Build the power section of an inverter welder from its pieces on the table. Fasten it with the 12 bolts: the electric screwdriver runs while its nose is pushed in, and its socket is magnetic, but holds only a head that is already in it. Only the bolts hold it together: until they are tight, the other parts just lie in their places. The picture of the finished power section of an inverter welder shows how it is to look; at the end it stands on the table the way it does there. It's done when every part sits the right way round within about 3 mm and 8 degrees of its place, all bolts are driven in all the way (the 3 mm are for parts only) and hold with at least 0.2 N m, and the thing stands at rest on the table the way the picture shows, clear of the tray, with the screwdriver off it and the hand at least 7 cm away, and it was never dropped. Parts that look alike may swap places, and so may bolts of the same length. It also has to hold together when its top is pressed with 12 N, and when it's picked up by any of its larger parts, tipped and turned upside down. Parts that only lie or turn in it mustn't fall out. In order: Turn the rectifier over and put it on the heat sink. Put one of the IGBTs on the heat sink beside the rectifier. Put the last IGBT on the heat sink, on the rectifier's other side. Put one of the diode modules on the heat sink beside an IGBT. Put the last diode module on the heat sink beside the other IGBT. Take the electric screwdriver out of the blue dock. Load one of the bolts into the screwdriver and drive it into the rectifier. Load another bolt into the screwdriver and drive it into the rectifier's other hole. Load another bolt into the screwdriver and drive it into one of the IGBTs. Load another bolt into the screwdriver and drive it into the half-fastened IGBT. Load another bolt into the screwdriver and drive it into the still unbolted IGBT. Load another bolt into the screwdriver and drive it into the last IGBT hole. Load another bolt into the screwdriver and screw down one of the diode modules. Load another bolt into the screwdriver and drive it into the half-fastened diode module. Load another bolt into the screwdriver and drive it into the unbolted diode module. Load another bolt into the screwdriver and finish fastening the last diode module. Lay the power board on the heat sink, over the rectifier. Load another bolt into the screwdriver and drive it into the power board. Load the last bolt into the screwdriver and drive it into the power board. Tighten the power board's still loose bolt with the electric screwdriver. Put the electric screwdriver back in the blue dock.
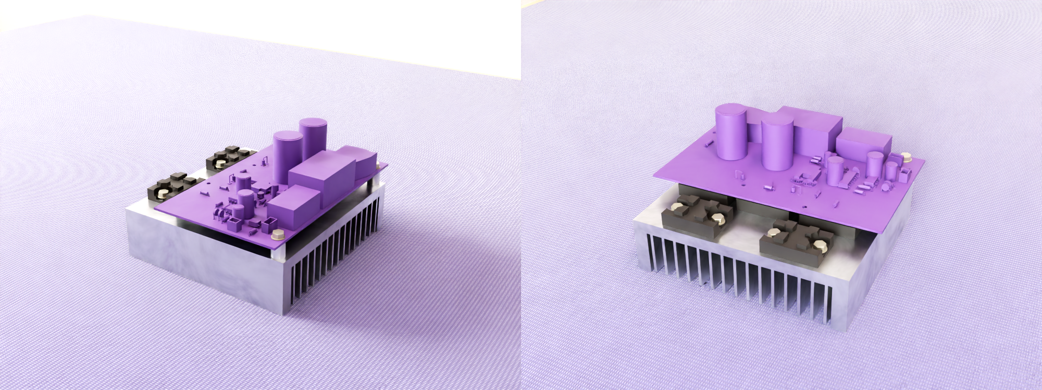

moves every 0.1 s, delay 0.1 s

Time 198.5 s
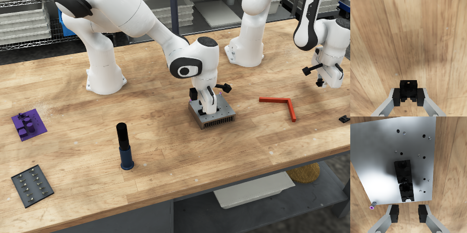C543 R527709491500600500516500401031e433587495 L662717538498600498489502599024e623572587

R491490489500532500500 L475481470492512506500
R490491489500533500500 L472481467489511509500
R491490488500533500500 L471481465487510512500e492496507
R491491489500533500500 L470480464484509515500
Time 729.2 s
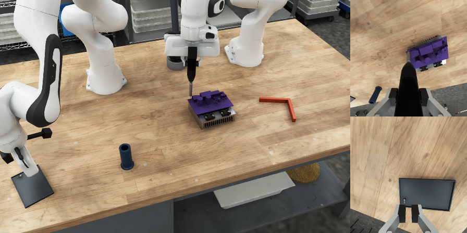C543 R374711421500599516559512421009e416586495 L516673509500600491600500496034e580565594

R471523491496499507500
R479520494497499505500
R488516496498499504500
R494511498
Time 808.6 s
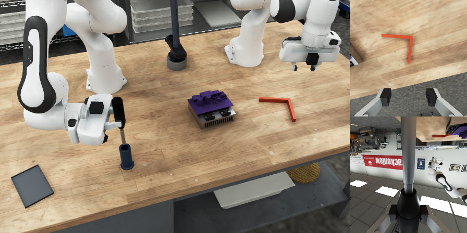C543 R459672434600500497503500600033e414576508 L624677504500600499600500500056e593564601

L518518509501500500500
L512514506
R500500500 L506510503
L502507501500500499500
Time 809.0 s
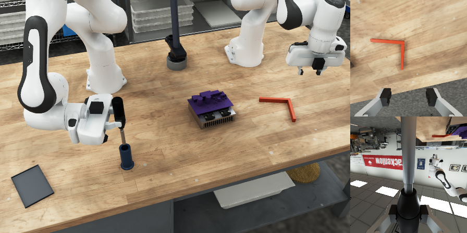C543 R460672434600500497503500600033e414576508 L630683507500600500600500500056e596564597

hold
hold
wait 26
R500500500
R500502500
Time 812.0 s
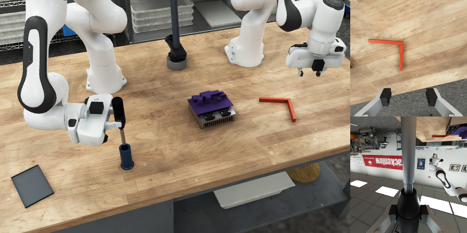C543 R460672434600500497503500600033e414576508 L630684507500600500600500499056e596564597

R500505500
R500507500500500499500
R500511500
R499515500500500499500
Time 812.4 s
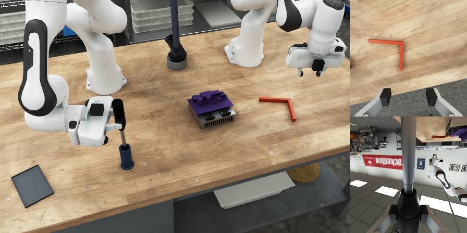C543 R459675434600499497503500600033e413578505 L630684507500600500600500499056e596564597

R499518500
R499520501
R500520501
R501518499
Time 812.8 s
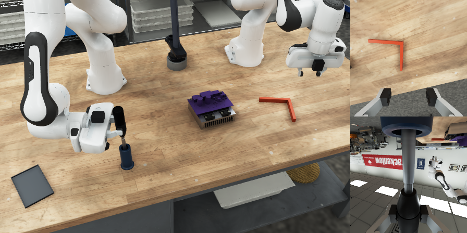C543 R459683434600498497503500600033e412583499 L630684507500600500600500499056e596564597

R501513499
R500509500
hold
R500502500
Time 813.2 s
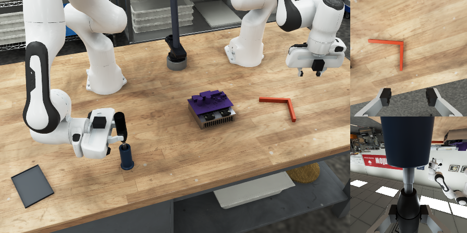C543 R459687434600499497503500600033e411585496 L630684507500600500600500499056e596564597

hold
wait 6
R500501500
R500504500
R500509500
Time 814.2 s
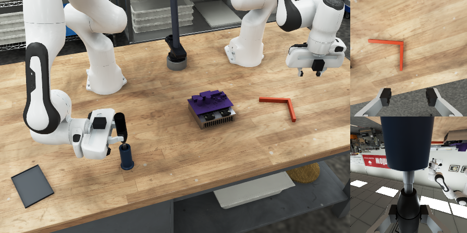C543 R459688434600499497503500600033e411586496 L630684507500600500600500499056e596564597

R500513500
R500515500
R500515500
R500512499
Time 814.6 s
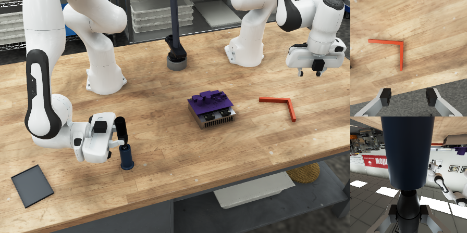C543 R459693434600498497503500600033e411590492 L630684507500600500600500499056e596564597

R500509499
R500506499
R500504500
R500503500
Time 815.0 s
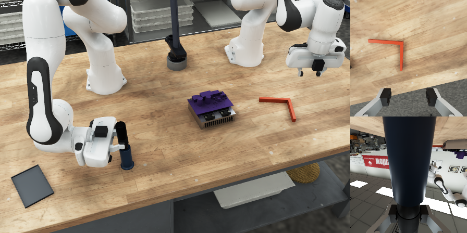C543 R459697433600499497503500600033e410592490 L630684507500600500600500499056e596564597

R500503501
hold
R499502500
hold
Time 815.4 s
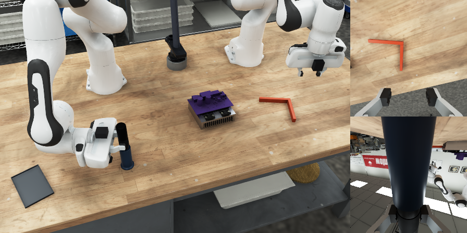C543 R460698434600498497503500600033e410592490 L630684507500600500600500499056e596564597

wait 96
R499502500500500500523
hold
hold
R500500500
L500500500500500500506
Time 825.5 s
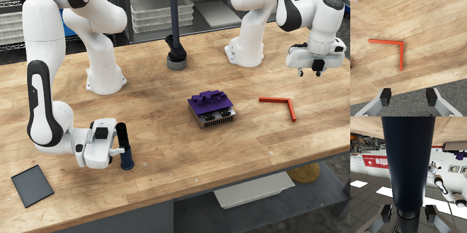C543 R459699434600498497503500600056e410593489 L630684507500600500600500499056e596564597

R498500500
R495500501 L500500500500500500512
R489500501
R484499501 L500500500500500500506
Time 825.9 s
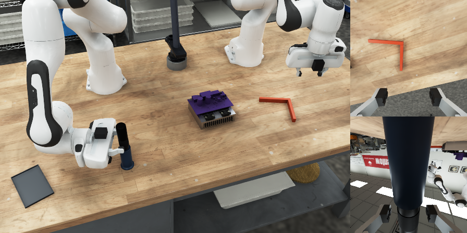C543 R458698434600498497503500600056e409593490 L630684507500600500600500499068e596564597

R479495500
R478489500 L500500500500500500506
R479480499
R482472500500500500504
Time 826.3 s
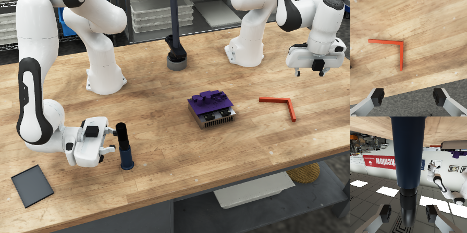C543 R450695434600498497503500600056e406590492 L630684507500600500600500499080e596564597

R486462500
R489456501500500500509
R492454501
R493456501500499500509
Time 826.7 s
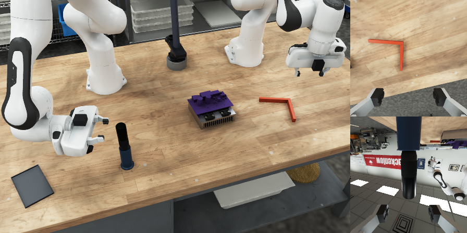C543 R444682434600499496504500600065e407583500 L630684507500600500600500499080e596564597

R495464500
R497472500499500500506
R499482500
R499489500
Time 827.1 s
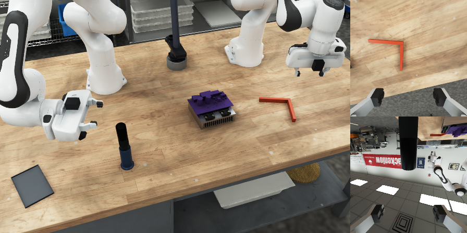C543 R442665434600499496504500600080e409575511 L630684507500600500600500499080e596564597

R499495500
hold
hold
hold
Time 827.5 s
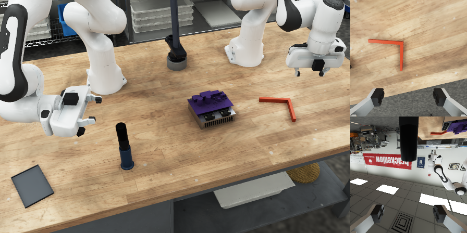C543 R442663434600499496504500600080e409574512 L630684507500600500600500499080e596564597

hold
hold
hold
hold
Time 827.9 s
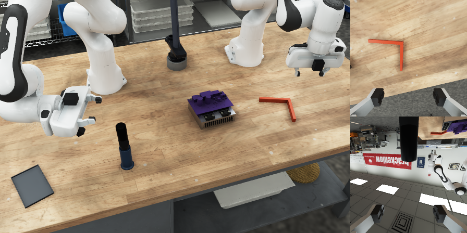C543 R442663434600499496504500600080e409574512 L630684507500600500600500499080e596564597

hold
hold
hold
hold
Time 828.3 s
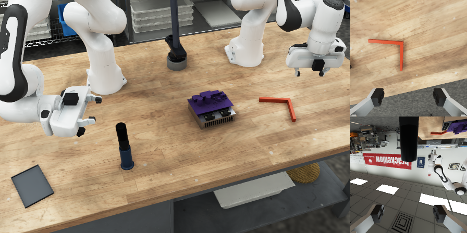C543 R442663434600499496504500600080e409574512 L630684507500600500600500499080e596564597

done
